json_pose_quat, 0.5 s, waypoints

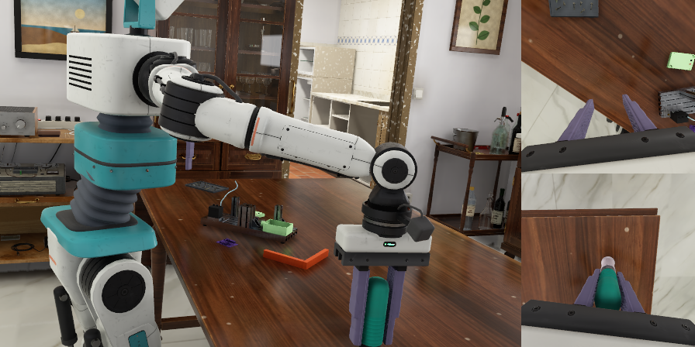R 146 -743 895, 0 0 -100, -91 42 0, 37. L 390 399 908, 0 0 -100, 48 -88 0, 65. Base. Camera -438 -1248 1292, 57 80 -21, 82 -57 7
{"right": {"position": [0.146, -0.743, 0.895], "rotation": [0.002, 0.538, -0.843, 0.001], "gripper": 0.037}, "left": {"position": [0.390, 0.399, 0.908], "rotation": [0.002, 0.968, 0.250, 0.000], "gripper": 0.065}, "base": [0.000, 0.000, 0.000]}

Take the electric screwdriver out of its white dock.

{"right": {"position": [0.146, -0.743, 0.975], "gripper": 0.000}, "left": {"rotation": [0.003, 0.968, 0.250, 0.000]}}
